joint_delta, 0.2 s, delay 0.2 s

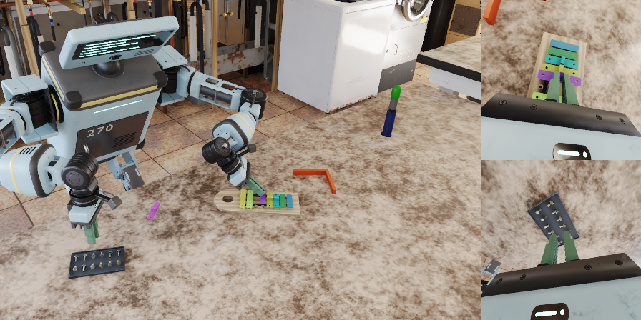R joints 125 48 -89 96 -88 92 0, 549 -269 113, 0 0 -100, 75 -66 0, 14. L joints 111 39 -90 106 38 -104 112, 593 281 54, 47 53 -71, 75 -67 0, 7. Torso joints 321. Base. Camera 1482 -535 915, -66 54 -53, 62 78 3

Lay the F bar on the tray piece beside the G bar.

L497500498498495502501493 B500500500
